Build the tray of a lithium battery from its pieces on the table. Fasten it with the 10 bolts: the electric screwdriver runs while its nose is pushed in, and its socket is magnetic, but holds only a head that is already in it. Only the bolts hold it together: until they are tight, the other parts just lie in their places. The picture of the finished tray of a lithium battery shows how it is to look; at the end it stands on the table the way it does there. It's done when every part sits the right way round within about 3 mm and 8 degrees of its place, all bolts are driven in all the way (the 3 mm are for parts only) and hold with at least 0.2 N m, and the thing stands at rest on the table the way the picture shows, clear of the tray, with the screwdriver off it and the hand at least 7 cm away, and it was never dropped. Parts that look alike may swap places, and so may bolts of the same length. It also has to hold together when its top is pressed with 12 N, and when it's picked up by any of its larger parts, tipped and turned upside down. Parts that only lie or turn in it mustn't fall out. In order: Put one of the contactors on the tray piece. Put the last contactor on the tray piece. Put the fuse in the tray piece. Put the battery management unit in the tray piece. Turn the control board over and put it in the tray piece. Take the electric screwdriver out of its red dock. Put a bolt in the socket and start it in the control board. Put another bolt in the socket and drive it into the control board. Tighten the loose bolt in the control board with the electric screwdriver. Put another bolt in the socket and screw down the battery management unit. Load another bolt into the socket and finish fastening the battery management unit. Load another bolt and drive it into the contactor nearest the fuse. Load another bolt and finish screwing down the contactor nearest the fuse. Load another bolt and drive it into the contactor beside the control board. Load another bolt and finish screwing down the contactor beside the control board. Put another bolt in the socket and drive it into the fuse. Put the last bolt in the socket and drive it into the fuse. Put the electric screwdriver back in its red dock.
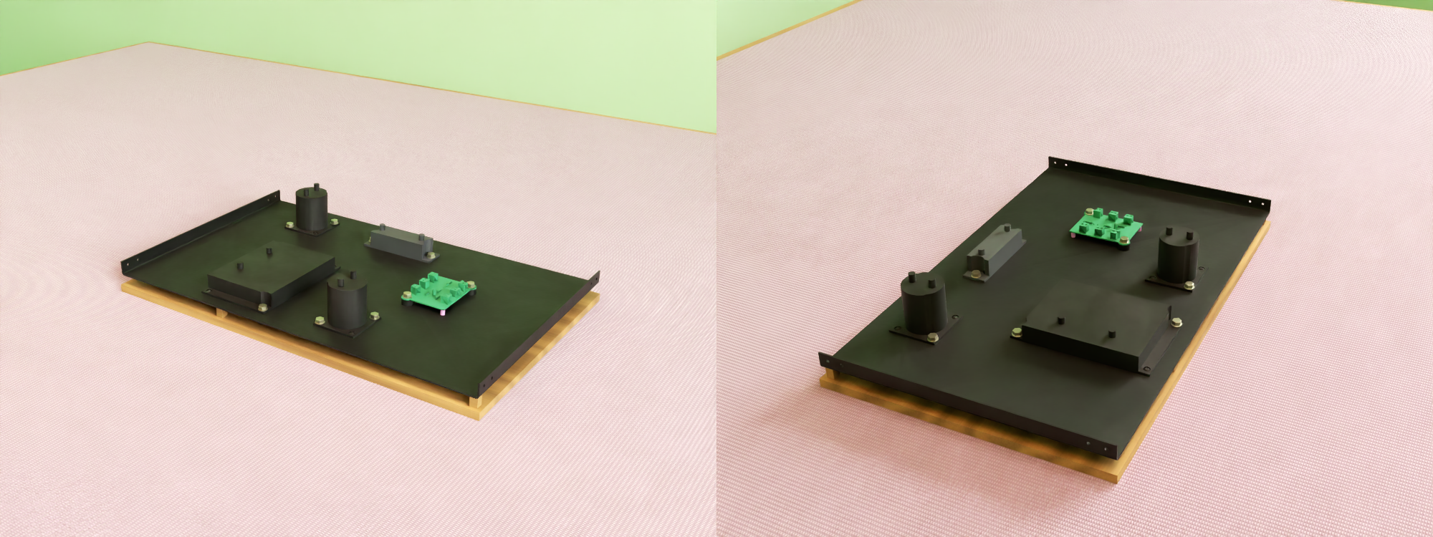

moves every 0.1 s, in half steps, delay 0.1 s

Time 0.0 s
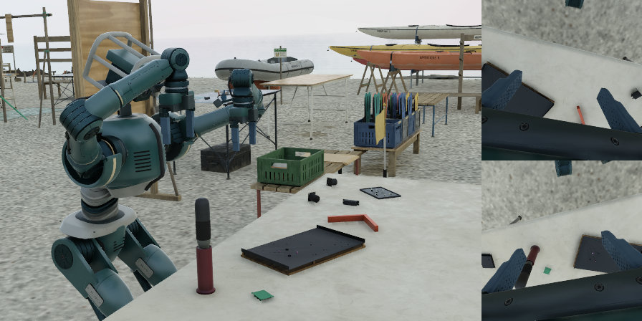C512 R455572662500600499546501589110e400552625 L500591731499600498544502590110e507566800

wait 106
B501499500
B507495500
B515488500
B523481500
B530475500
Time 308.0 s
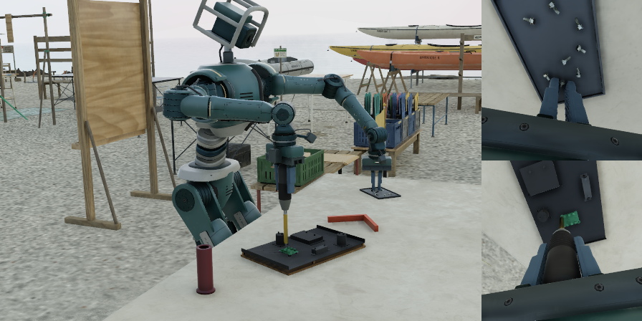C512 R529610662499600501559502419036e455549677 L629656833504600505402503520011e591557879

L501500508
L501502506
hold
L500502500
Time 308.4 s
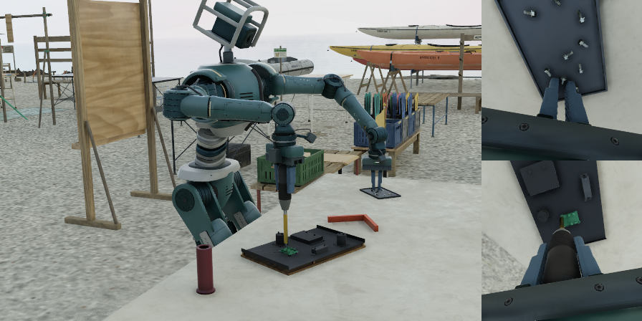C512 R529610662499600501559502419036e455549677 L629656835504600505402503520011e591557880

L500502500500500500489
hold
hold
hold
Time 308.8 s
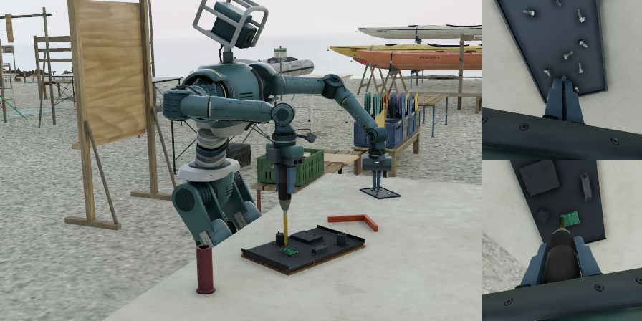C512 R529610662499600501559502419036e455549677 L629656835504600505402503520002e591557880

hold
hold
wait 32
R502498500
R504500500
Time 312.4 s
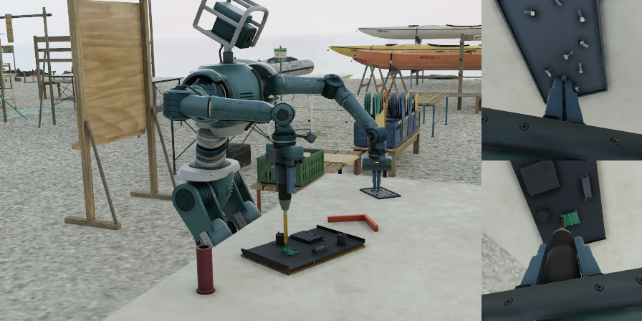C512 R529610662499600501559502419036e455549677 L629656835504600504402503520002e591557880

R504500500
R504502500
R502502500
R500502502
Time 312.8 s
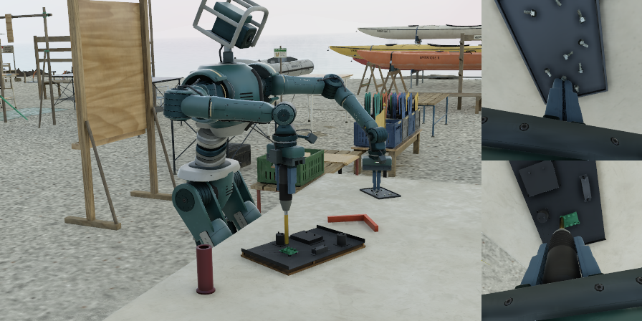C512 R529610662499600501559502419036e456549677 L629656835504600504402503520002e591557880

R500502502
R500502500
R500502500
R500502500
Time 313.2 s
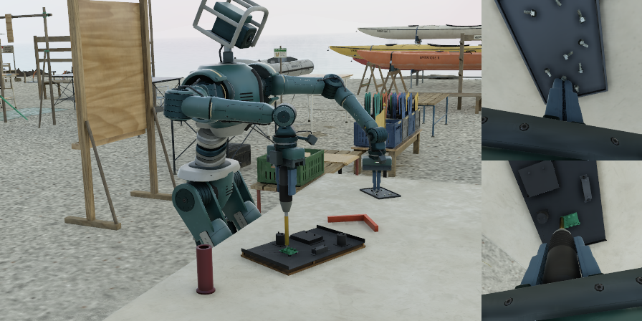C512 R529611662499600501559502419036e456549677 L629656835504600504402503520002e591557880

R500498500 L500500500
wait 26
R500494502
R500490504
hold
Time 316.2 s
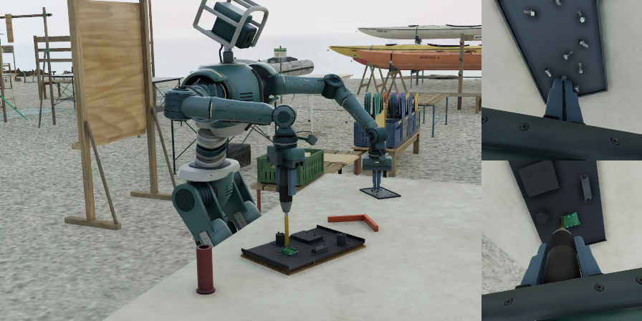C512 R529611662499600501559502419036e456549677 L629656835504600505402503520002e591557880

hold
R500500500
R500502500
R500504500
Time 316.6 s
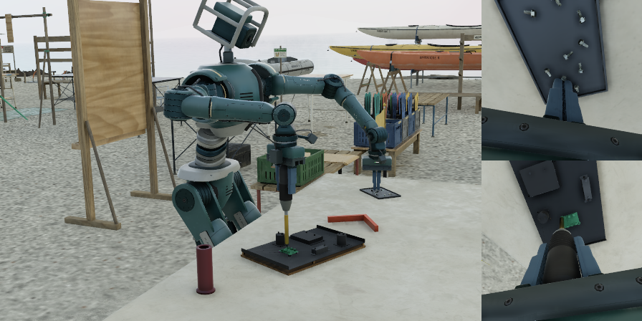C512 R529611662499600501559502419036e455549677 L629656835504600505402503520002e591557880

hold
R500502500
R500502500
R500502502
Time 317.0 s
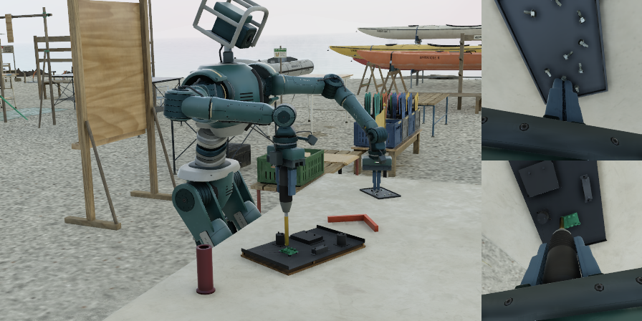C512 R529612662499600501559502419036e456549677 L629656835504600505402503520002e591557880

hold
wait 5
R500498500
R500502498
R500508498
